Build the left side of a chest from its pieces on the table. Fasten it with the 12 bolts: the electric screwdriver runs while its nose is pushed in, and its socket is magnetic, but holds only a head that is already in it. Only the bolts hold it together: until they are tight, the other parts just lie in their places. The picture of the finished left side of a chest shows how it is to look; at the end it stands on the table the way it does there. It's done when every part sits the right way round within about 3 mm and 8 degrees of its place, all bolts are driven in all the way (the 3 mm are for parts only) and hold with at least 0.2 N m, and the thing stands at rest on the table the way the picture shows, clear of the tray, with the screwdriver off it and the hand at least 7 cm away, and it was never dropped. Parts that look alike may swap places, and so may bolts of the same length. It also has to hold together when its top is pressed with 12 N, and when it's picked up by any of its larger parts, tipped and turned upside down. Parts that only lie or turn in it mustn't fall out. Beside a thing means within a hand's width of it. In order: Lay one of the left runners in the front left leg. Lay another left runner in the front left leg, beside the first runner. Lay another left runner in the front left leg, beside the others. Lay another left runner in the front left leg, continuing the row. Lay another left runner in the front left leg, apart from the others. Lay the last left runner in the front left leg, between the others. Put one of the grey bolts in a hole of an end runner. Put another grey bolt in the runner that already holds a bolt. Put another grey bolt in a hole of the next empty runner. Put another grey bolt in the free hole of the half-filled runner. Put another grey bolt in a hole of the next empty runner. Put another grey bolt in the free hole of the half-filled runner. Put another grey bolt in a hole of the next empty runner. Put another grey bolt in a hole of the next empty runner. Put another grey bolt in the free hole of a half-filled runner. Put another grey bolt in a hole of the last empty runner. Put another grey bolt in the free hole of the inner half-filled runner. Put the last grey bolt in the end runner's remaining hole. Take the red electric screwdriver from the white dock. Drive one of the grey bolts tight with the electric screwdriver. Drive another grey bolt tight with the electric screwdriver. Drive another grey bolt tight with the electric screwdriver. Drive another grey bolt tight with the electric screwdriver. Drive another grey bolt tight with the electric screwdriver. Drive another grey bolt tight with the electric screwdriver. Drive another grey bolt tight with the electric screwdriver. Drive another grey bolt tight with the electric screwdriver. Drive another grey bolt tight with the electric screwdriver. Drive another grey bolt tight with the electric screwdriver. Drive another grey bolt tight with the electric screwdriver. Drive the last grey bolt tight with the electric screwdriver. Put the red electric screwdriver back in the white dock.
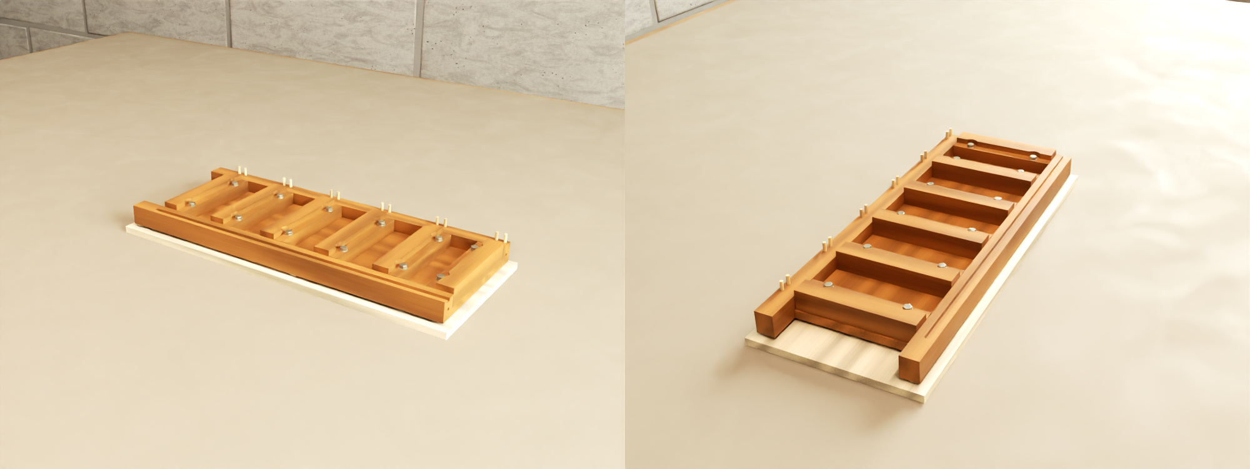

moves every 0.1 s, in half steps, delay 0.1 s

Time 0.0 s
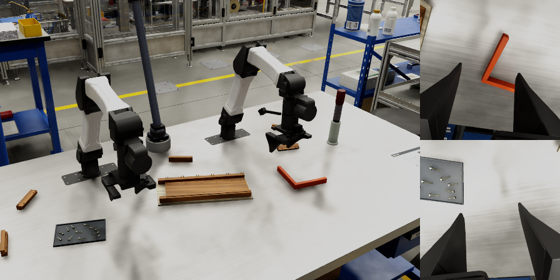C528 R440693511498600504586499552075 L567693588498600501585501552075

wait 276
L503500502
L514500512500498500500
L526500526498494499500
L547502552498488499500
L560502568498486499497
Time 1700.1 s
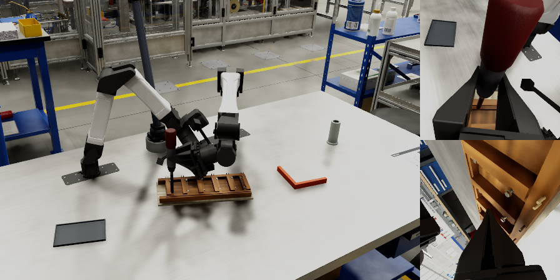C528 R496712557552560439471579554000 L473680543408538501496489599029

hold
hold
hold
hold
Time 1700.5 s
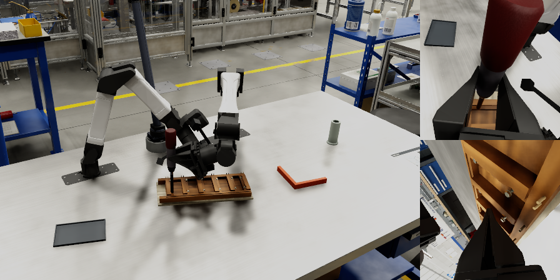C528 R496712557552560439471579554000 L473680543408538501496489599029

hold
hold
hold
hold
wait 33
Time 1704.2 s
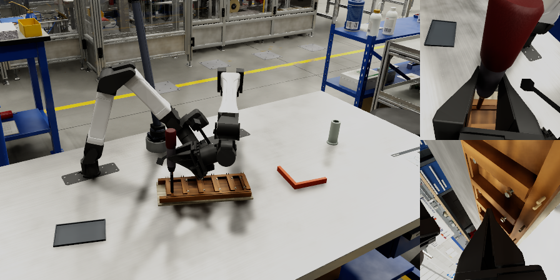C528 R496712557552561439471579554000 L473680543408538501496489599029

hold
hold
hold
hold
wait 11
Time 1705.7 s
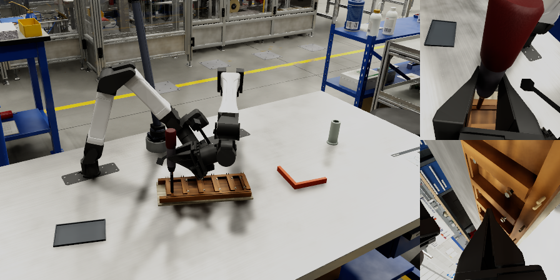C528 R496712557552561439471579554000 L473680543408538501496489599029

hold
hold
hold
hold
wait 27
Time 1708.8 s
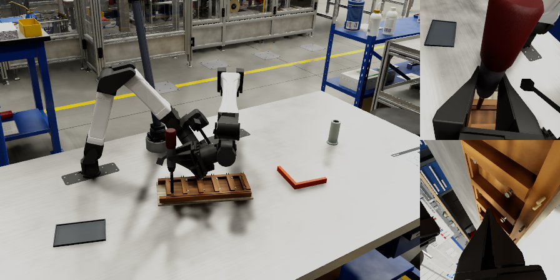C528 R496712557552561439471579554000 L473680543408538501496489599029

hold
hold
hold
hold
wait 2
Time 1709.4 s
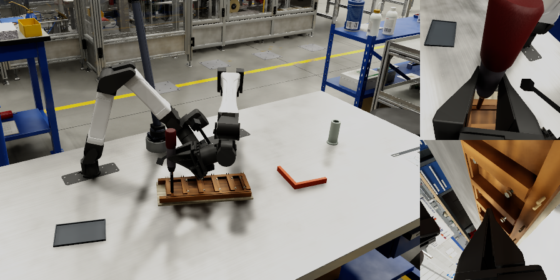C528 R496712557552561439471579554000 L473680543408538501496489599029

hold
hold
hold
hold
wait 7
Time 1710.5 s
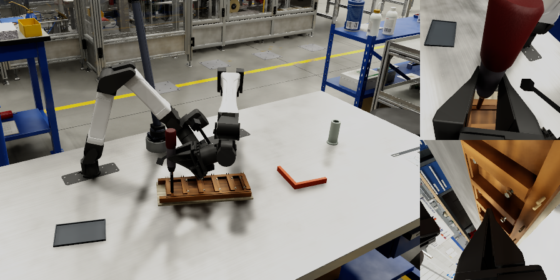C528 R496712557552561439471579554000 L473680543408538501496489599029

hold
hold
hold
hold
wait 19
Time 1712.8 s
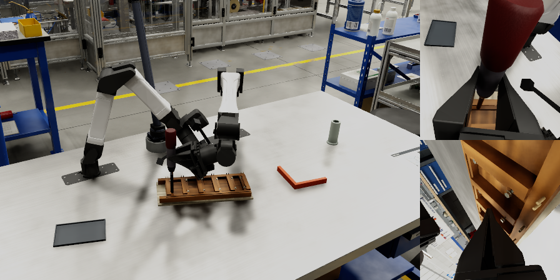C528 R496712557551561439471579554000 L473680543408538501496489599029

hold
hold
hold
hold
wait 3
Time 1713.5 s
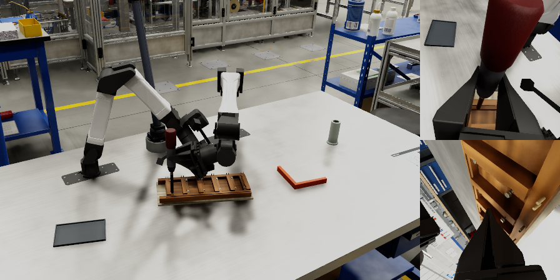C528 R496712557551561439471579554000 L473680543408538501496489599029

hold
hold
hold
hold
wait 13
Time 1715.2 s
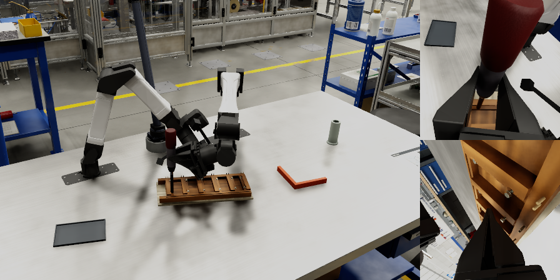C528 R496712557551561439471579554000 L473680543408538501496489599029

hold
hold
hold
hold
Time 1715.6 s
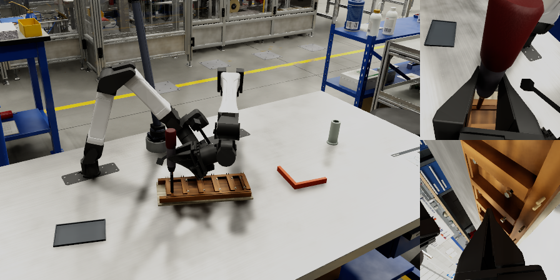C528 R496712557551561439471579554000 L473680543408538501496489599029

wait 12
L499510497
L500506496496500495500
L498492495494500499500
L494476494492500502500
L495462493491500508500
L494444494488500514500
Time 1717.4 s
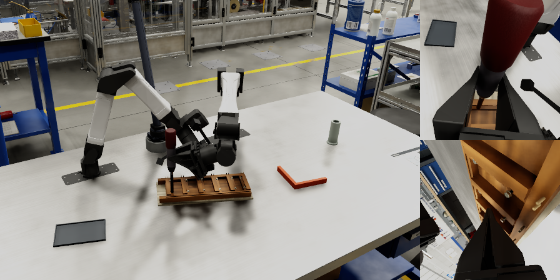C528 R496712557551561439471579554000 L473679542407538501496489599029

L493428496485500519500
L491410495481500526500
L489392496476502530500
L487374499473504535500
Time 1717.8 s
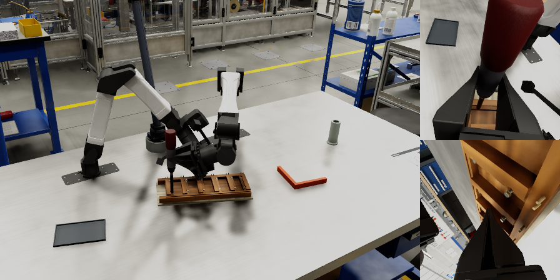C528 R496712557551561439471579554000 L473679541407537499494486599029

L486362504471506539500
L488360509471508539500
L492386509474508529500
L495418509483506522500
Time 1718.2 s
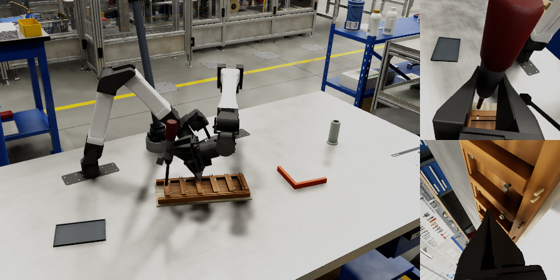C528 R496712557551561439471579554000 L472667540403525497495493600029

hold
hold
hold
hold
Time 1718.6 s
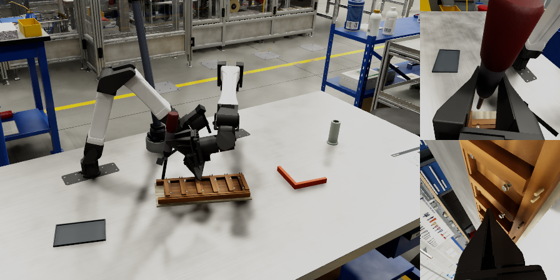C528 R496712557551561439471579554000 L472665540403522497495494600029

hold
hold
hold
hold
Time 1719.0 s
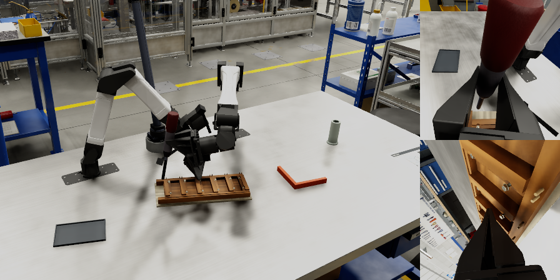C528 R496712557551561439471579554000 L472665540403522497495494600029

hold
hold
hold
hold
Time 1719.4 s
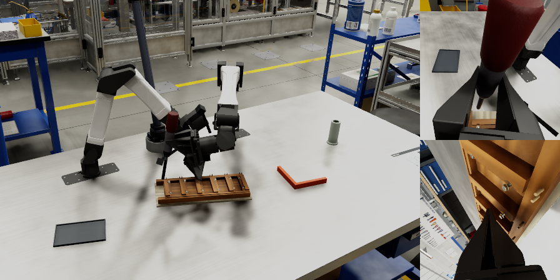C528 R496712557551561439471579554000 L472665540403522497495494600029

hold
hold
hold
hold
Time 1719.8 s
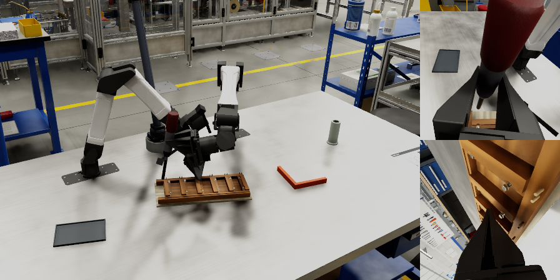C528 R496712557551561439471579554000 L472665540403522497495494600029

hold
hold
hold
hold
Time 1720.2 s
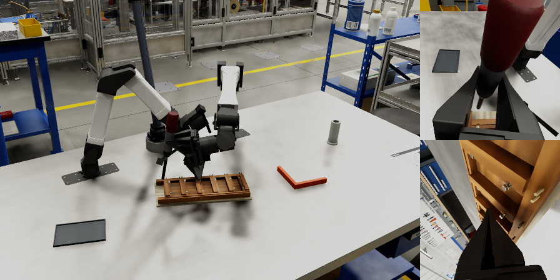C528 R496712557551561439471579554000 L472665540403522497495494600029

hold
hold
hold
hold
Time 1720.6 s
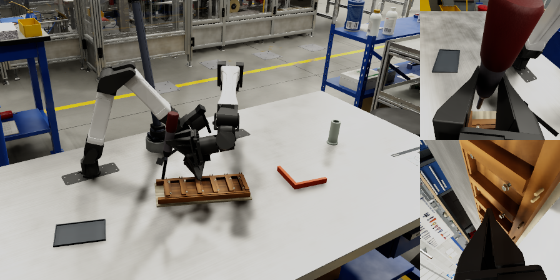C528 R496712557551561439471579554000 L472665540403522497495494600029

hold
hold
hold
hold
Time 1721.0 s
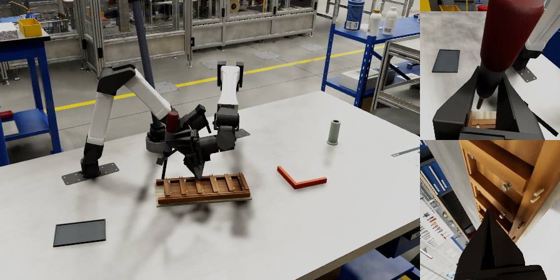C528 R496712557551561439471579554000 L472665540403522497496494600029

hold
hold
hold
hold
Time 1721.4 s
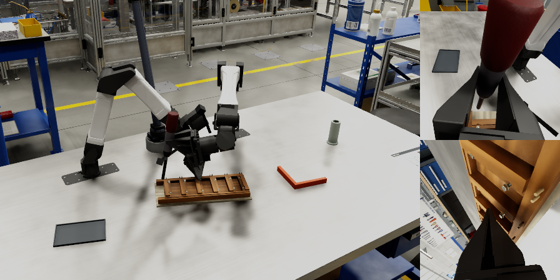C528 R496712557551561439471579554000 L472665540403522497496494600029

hold
hold
hold
hold
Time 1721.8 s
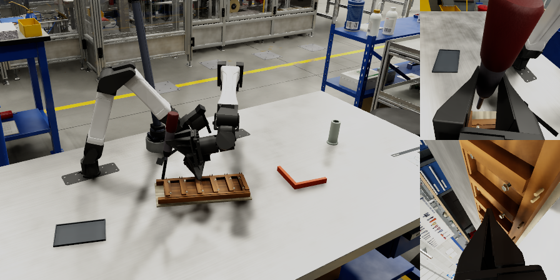C528 R496712557551561439471579554000 L472665540403522497496494600029

hold
hold
hold
hold
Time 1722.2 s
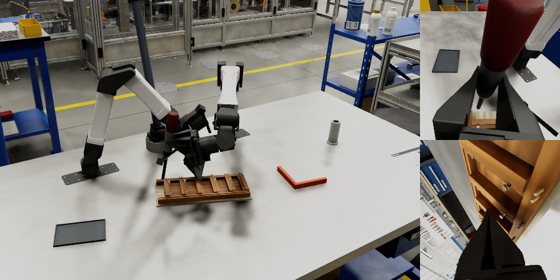C528 R496712557551561439471579554000 L472665540403522497496494600029

hold
hold
hold
hold
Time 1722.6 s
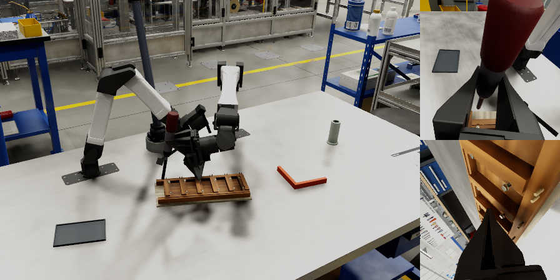C528 R496712557551561439471579554000 L472665540403522497496494600029

hold
hold
hold
hold
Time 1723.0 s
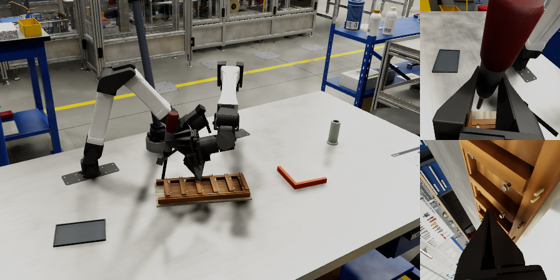C528 R495712557551561439471579554000 L472665540403522497496494600029

hold
hold
hold
hold
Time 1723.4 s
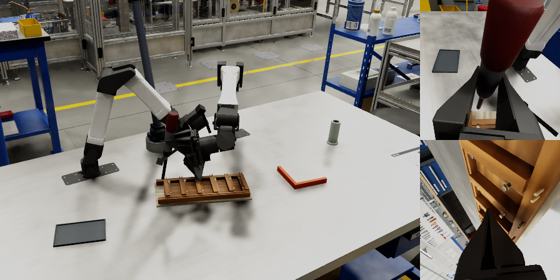C528 R495712557551561439471579554000 L472665540403522497496494600029

hold
hold
hold
hold
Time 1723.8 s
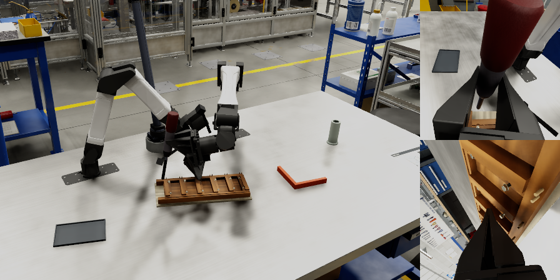C528 R495712557551561439471579554000 L472665540403522497496494600029

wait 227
R496506503
R498496503 L500452509
R495486504 L500454509
R490474506
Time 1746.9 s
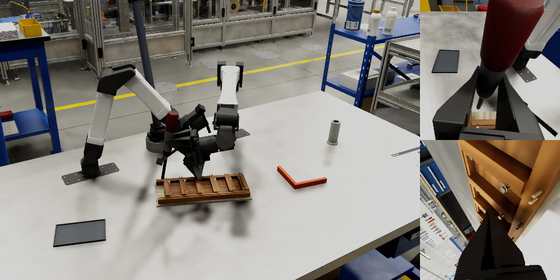C528 R495712558550562440469578555000 L472665540403522497495494600029

R478470511
R455476518504498497500
R429490524504496500500
R414502523
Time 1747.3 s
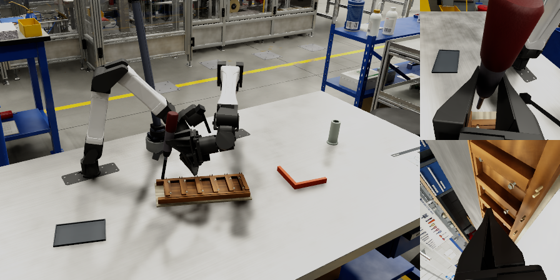C528 R489707560552562441470577556000 L472665540403522497496494600029

R416508519503498504500 L499454511490504510500
R432508510 L497454514
R453506506502500501500 L495456520492506507500
R474504501 L490460534492506502500
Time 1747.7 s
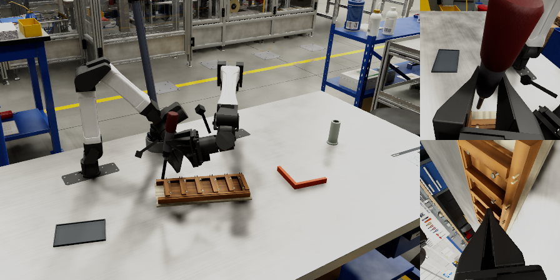C528 R475708563552564443467576556000 L471665541403523497496494600029

L488462546492508498500
L487470555493510496500
L488472558495510497500
L491466557495508497500
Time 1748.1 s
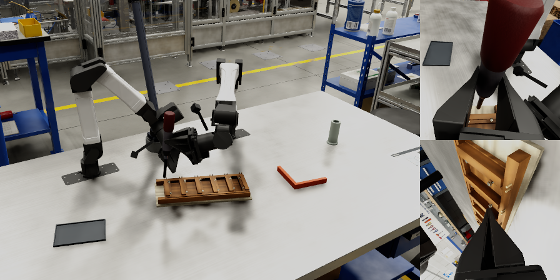C528 R473709563552564444468576557000 L470668549405532502499491600029

L492466551496508500500
L494470536
L494472522492504509500
L497472510
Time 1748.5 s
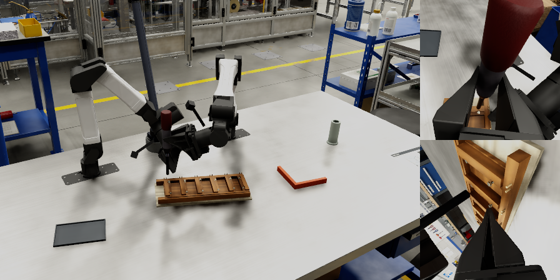C528 R473709563552564444467576557000 L469671557408538506502489599029

L496468503
hold
hold
hold
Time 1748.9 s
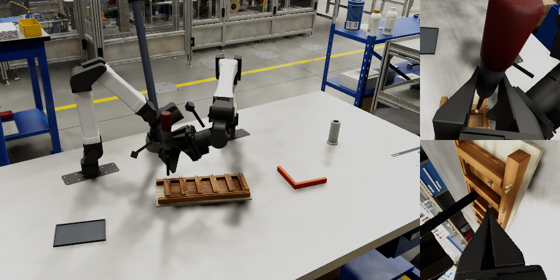C528 R473709563552564444467576557000 L469672557408538506502489599029

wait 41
R497504498
R498510499497500501500
R500514500
R498518495
R497518496497500501500
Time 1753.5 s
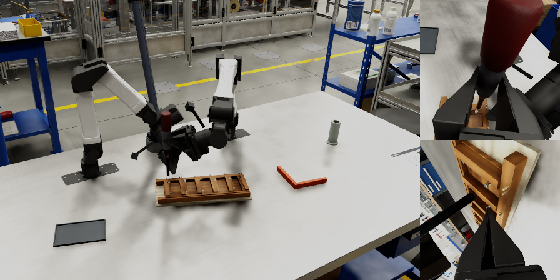C528 R473711563552564443467576556000 L469672557408538506502489599029

R497518496
R498518495
R499520497
R494522499501500503500
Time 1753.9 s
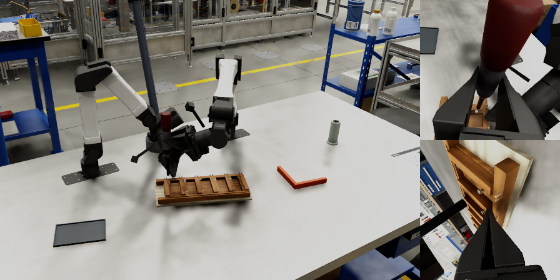C528 R473714563552563443467577555000 L469672557408538506502489599029

R490528501503498506500
R484538505505498512500
R477546508510498515500
R470554508513496519500
